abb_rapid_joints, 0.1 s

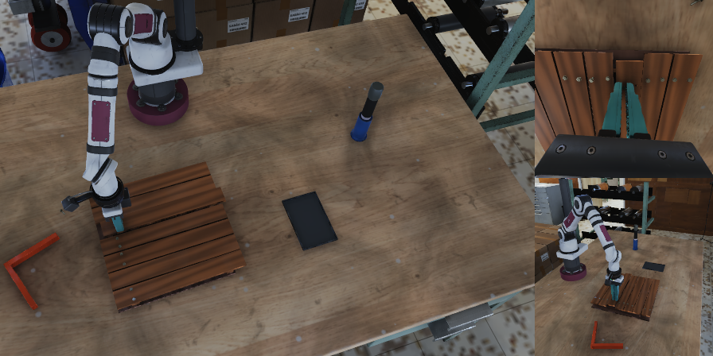R joints 25 42 99 -12 46 -125, 384 -179 53, 0 0 -100, -100 2 0, 6. Camera 1003 -117 1210, -47 24 -85, 32 94 8
MoveAbsJ [24.8,41.8,98.8,-12.3,45.6,-125.3], vmax, fine, tool0;
g_MoveTo 6.0;

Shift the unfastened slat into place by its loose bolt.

MoveAbsJ [24.8,41.8,98.9,-12.4,45.5,-125.1], vmax, fine, tool0;
g_MoveTo 0.4;
